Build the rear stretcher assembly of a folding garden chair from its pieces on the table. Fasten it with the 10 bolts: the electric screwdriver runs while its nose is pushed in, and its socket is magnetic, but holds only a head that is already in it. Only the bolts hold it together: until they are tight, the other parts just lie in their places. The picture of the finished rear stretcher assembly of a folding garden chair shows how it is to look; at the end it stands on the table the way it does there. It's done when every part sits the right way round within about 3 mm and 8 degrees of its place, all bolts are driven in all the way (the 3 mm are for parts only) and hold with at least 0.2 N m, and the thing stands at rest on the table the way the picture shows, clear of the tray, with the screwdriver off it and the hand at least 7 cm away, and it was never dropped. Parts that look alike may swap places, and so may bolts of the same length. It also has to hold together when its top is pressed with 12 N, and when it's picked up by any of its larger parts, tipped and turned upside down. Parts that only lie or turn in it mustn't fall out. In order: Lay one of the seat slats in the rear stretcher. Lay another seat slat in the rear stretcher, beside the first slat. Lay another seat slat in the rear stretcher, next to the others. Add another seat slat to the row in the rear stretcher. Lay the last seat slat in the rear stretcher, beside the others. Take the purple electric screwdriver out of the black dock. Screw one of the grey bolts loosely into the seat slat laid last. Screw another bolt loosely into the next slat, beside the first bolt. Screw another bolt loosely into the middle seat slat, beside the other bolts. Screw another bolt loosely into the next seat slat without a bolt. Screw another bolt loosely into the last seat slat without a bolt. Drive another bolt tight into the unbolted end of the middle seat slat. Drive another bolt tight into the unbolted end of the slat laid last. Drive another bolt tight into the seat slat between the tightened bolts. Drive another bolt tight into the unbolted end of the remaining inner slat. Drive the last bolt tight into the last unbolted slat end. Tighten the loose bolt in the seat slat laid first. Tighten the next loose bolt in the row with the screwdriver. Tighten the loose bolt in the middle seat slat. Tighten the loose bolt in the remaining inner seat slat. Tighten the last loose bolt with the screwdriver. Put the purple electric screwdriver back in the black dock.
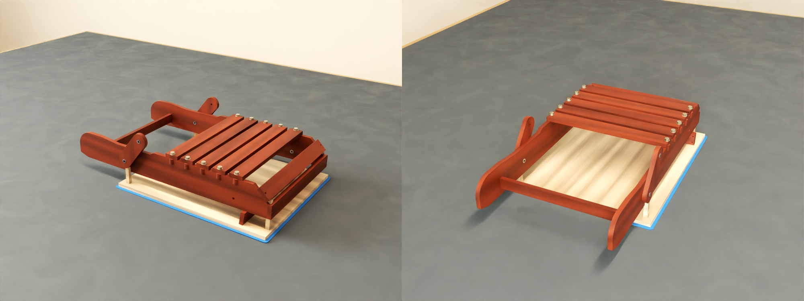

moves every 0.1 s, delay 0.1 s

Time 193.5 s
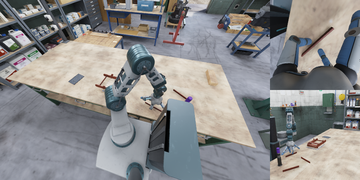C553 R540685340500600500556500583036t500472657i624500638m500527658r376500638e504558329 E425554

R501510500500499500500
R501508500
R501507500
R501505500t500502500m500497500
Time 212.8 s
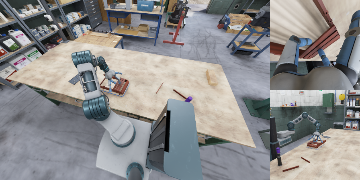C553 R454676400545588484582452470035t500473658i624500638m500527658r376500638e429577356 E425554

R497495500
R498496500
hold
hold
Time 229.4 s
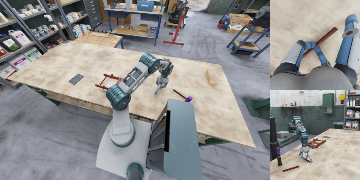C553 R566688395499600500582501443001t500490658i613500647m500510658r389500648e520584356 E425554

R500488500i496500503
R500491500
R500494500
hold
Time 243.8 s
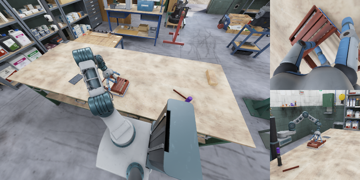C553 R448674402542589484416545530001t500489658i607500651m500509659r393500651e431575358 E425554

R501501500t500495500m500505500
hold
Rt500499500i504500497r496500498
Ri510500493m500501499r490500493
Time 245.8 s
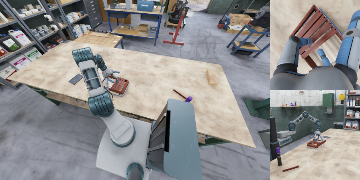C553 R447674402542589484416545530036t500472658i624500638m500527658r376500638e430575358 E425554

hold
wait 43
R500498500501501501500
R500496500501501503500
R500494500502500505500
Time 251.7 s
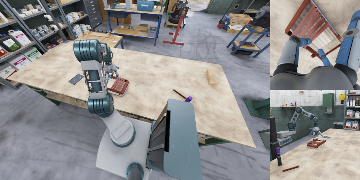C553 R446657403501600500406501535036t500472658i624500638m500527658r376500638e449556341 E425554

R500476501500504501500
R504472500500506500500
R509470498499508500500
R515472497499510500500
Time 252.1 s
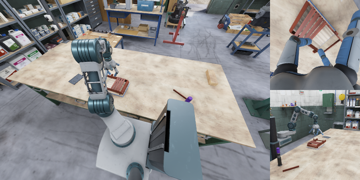C553 R447647403500600500409500541036t500472658i624500638m500527658r376500638e450554337 E425554

R522477497500512500500
R528485496500513500500
R534491495500514500500
R541496494499515500500
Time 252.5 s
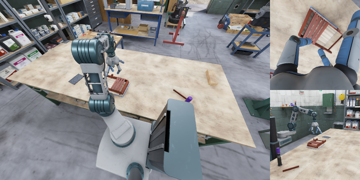C553 R457638401500600500418500557036t500472658i624500638m500527658r376500638e453551332 E425554

R547499493499516500500
R549500492500517500500
R550500492500518500500
R551500492500518500500
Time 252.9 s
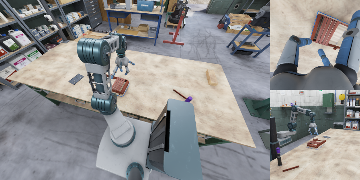C553 R477637397500600500434500575036t500472658i624500638m500527658r376500638e460550331 E425554

R551500492500519500500
R550499491500519500500
R551499491499520499500
R552499491499520499500
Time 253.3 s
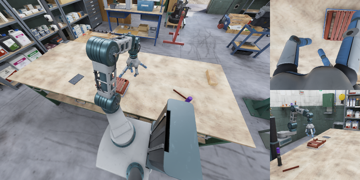C553 R499637393499600500458499591036t500472658i624500638m500527658r376500638e468550332 E425554

R551498491500520500500
R550498490500521500500
R550498491500521500500
R552499492500520499500
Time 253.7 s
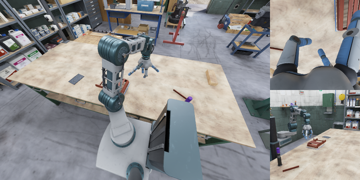C553 R521636389499600500488500599036t500472658i624500638m500527658r376500638e478551334 E425554

R553499492500520499500
R552500492500520500500
R551502493500520500500
R551502493500519499500
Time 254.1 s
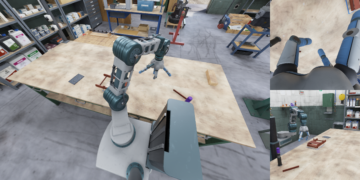C553 R543636385499600500518500598036t500472658i624500638m500527658r376500638e491553337 E425554

R551500493500519499500
R551499493501518500500
R552499492501518500500
R552500492500517499500
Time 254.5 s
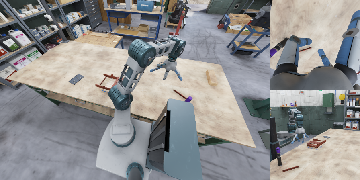C553 R565636382499600500545501589036t500472658i624500638m500527658r376500638e506558340 E425554

R551501492500516499500
R550504492500515500500
R550507491501514500500
R548512492501513499500
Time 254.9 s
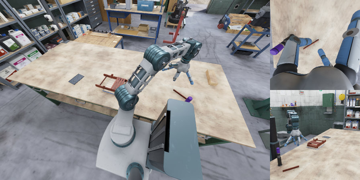C553 R587637378499600499565501576036t500472658i624500638m500527658r376500638e524565342 E425554

R544517494500512499500
R539523496500510499500
R533528496501509499500
R526533495501507499500
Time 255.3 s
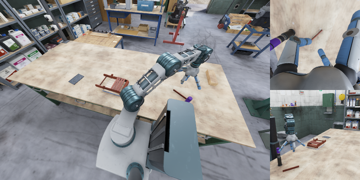C553 R605646375499600499577501564036t500472658i624500638m500527658r376500638e541575342 E425554

R520539496
R514543497500501500500
R508544498
R503541498
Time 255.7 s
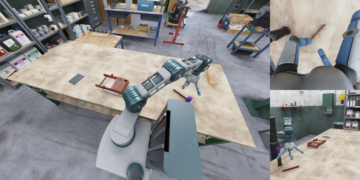C553 R613662373499600499580502560036t500472658i624500638m500527658r376500638e550585342 E425554

R500537498
R499531499
R499526499
R499520500
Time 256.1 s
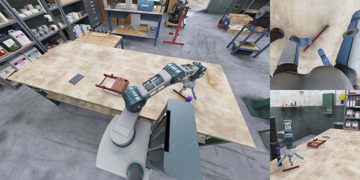C553 R614678373499600500580501560036t500472658i624500638m500527658r376500638e553591343 E425554

R500514500
R500508500
hold
R500500500
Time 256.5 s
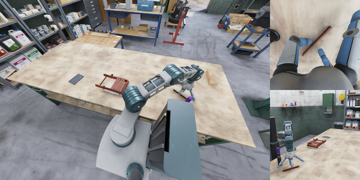C553 R614683373499600500580501560036t500472658i624500638m500527658r376500638e553594343 E425554

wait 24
R500501500
R501503499500498500500
R501506498500497500500e499506500
R502509497500496499500
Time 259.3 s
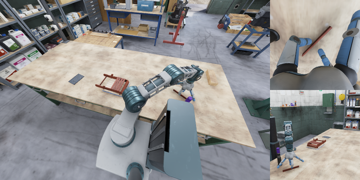C553 R614684373499600500579501561036t500472658i624500638m500527658r376500638e554594343 E425554

R501510498500496499500
R501510498500498500500
R501509499
R501506501
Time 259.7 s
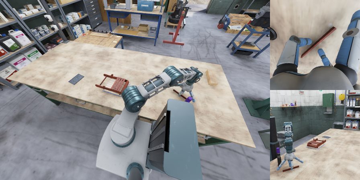C553 R615688372499600500576501565036t500472658i624500638m500527658r376500638e554597343 E425554

R500503501t500506500m500494500
hold
Rt500506500m500494500
Rt500506499m500494499
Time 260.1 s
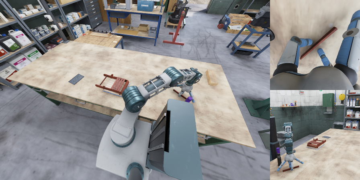C553 R615690372499600500576501565028t500476658i624500638m500524658r376500638e554599343 E425554

Rt500506500m500494500
Rt500506500m500494500
Rt500505500m500495500
Rt500506500m500494500
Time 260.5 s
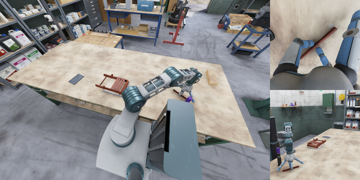C553 R615690372500600500576501565015t500483658i624500638m500517658r376500638e554599343 E425554

Rt500506500m500494500
Rt500506500m500495500
Rt500506500m500494500
Rt500503498m500496498
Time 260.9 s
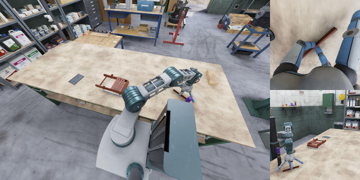C553 R615690372500600500576501565003t500490658i624500638m500512658r376500638e554599343 E425554

Rt500504496i497500502m500492495r505500504
R500501500i495500505r507500506
Rt500507498i493500506m500491496
Ri493500505r506500505
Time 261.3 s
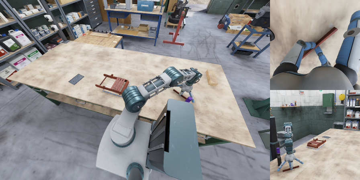C553 R615690372499600500576501565001t500490657i622500640m500510657r379500641e554599343 E425554

Rt500507498i493500505r507500505
Ri494500505r507500505
R500500500i493500505r507500505
R499498500i493500504r506500504
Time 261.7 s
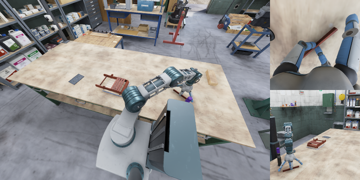C553 R615690372500600500576501565001t500491658i614500646m500511659r387500647e554599343 E425554

R499496500i498500501
R500492500i498500501
R501489499t500505497i499500501m500490495
R500488499
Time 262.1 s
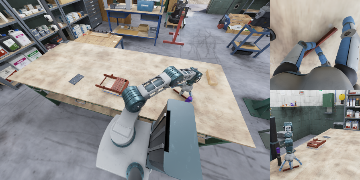C553 R615688372500600500576501565001t500491658i609500650m500511659r392500650e554597343 E425554

R499489500
R500491500
R500493500
hold
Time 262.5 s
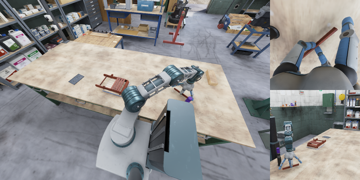C553 R615683372500600500576500565001t500491658i607500651m500511658r393500650e553595343 E425554

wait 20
Rm500490495
hold
hold
hold
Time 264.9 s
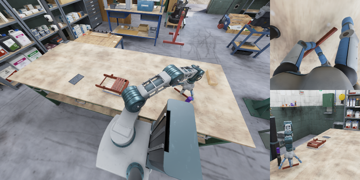C553 R614683372500600500576501565001t500491658i607500651m500511658r393500650e553595343 E425554

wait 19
R500498500
R500493500t500505498
R500487500500499500500
R500482500500497500500
R500477501500495500500
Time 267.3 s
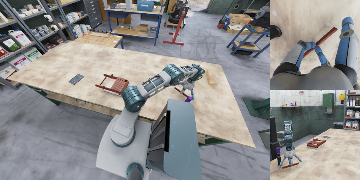C553 R614680372499600500576501565001t500491659i607500651m500511658r393500651e553593343 E425554

R500472500500494500500t500506497
R500466500500492500500
R499462500500490500500
R496461501500489500500
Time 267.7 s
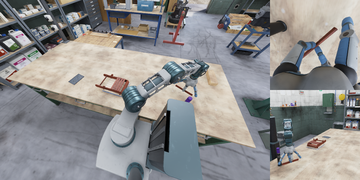C553 R615668372500600500570500572001t500491659i607500651m500511658r393500651e551588342 E425554

R491461502500489501500
R484463503500488501500
R479467503500487500500
R474471504500486500500
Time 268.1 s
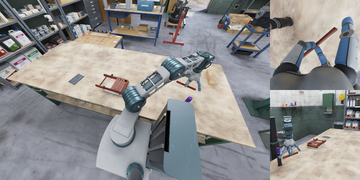C553 R611651373500600500556500583001t500491659i607500651m500511658r393500651e547579341 E425554

R470475505500485501500
R465480506499484501500
R460484507499484500500
R455488508500484500500
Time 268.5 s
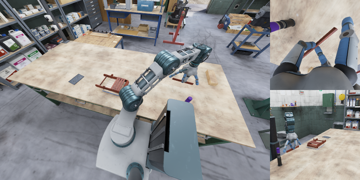C553 R598641375500600500536500593001t500491659i607500651m500511658r393500651e535570341 E425554

R452492507500483500500
R450496507499483501500
R449498508499483501500
R450500509500482500500
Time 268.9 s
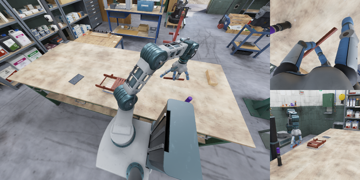C553 R578637379500600500512500599001t500491659i607500651m500511658r393500651e518561341 E425554

R450500509500482500500
R450499509499482501500
R450500508499482501500
R449500508500482500500
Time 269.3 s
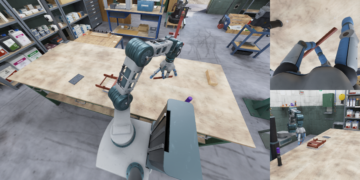C553 R557637383500600500485500599001t500491659i607500651m500510658r393500651e502556339 E425554

R448500509500482500500
R449501509499482501500
R449501509499482501500
R449500509500483500500
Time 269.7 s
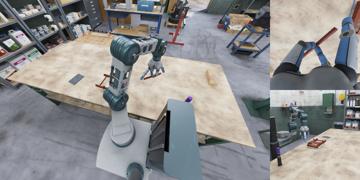C553 R535637387500600500459500591001t500491659i607500651m500510658r393500651e487552336 E425554

R448500509500483500500
R449500509500483500500
R450499509500484501500
R449499509500485501500
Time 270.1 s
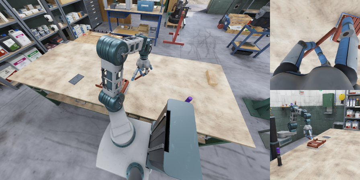C553 R513637391500600500437500577001t500491659i607500651m500510658r393500651e475550333 E425554

R449500509500485500500
R449501509500485500500
R449500508500486501500
R449500508500487501500
